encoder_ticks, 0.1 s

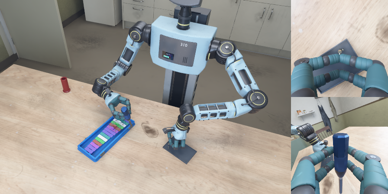R joints -3 22 1 111 95 -65 41, 469 -113 182, 38 92 -14, 86 -40 -30, 21, tips 19 -17 128, 19 20 131, -19 21 131, -19 -17 129. L joints 55 48 -80 112 -121 73 -75, 432 134 29, 14 -14 -98, -76 -65 -2, 0, tips 19 5 108, 19 -4 108, -19 -5 109, -19 5 109. Torso joints 674. Base. Camera 1144 276 987, -68 -29 -67, -42 91 3
2018,2300,2062,3314,3132,1312,2518,21,19,-17,128,19,20,131,-19,21,131,-19,-17,129,2678,2598,1142,3325,669,2878,1191,0,19,5,108,19,-4,108,-19,-5,109,-19,5,109,674,0,0,2048

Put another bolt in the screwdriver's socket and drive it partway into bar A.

2080,2269,1959,3341,2883,1420,2861,6,19,5,118,19,-18,108,-19,-17,108,-19,17,109,2575,2574,1146,3409,395,2802,1541,0,19,1,105,19,2,103,-19,3,102,-19,-2,103,674,0,0,2048
